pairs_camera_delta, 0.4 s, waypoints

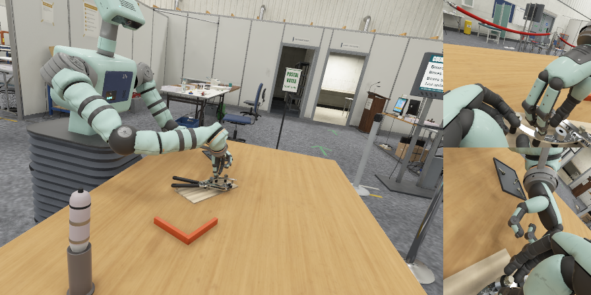R -19 99 999, -14 95 30, 39 -22 89, 14, tips 12 26 104, 20 53 106, 6 53 105. L -12 81 1049, -46 66 -60, -88 -25 40, 5, tips 15 -27 90, 15 -52 92, 5 -36 62. Base. Camera 449, 14 -94 -30

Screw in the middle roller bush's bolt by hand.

R: position x=+2 y=+1 z=+2 rotation rx=+4.2 ry=-25.8 rz=-7.9 grip=+1 thumb thumb_x=+0 thumb_y=+0 thumb_z=+0 index index_x=+0 index_y=+0 index_z=+0 middle middle_x=+0 middle_y=+0 middle_z=+0 | L: position x=+0 y=+0 z=+0 grip=-1 thumb thumb_x=+0 thumb_y=+0 thumb_z=+0 index index_x=+0 index_y=+0 index_z=+0 middle middle_x=+0 middle_y=+0 middle_z=+0 | base forward=+0 left=+0 turn_left=+0.0
